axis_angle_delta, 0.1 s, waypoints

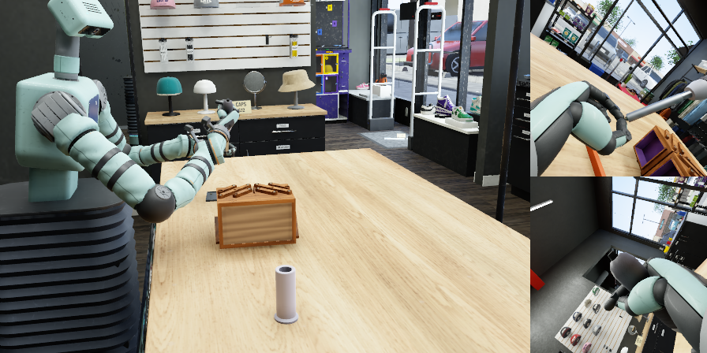R 482 50 350, -26 78 57, 96 24 12, 0, tips 11 47 97, 18 24 96, 5 35 64. L 497 100 176, 17 -98 -7, -99 -17 0, 0, tips 15 -33 90, 16 -44 92, 6 -36 59. Base. Camera 354 -1507 543, 16 95 -27, 99 -17 -3

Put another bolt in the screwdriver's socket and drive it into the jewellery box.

right position: 0.1 0.4 0.2; rotation: -1.00 0.06 0.07 1.5; thumb: 0.7 1.1 -0.6; index: 0.1 -0.7 -0.5; middle: 0.0 0.0 -0.3
left position: 0.0 0.0 0.0; rotation: 0.70 -0.69 -0.17 0.5; thumb: 0.0 -0.2 -0.1; index: 0.1 0.2 -0.2; middle: 0.0 0.0 0.1
base: 0.0 0.1 0.0
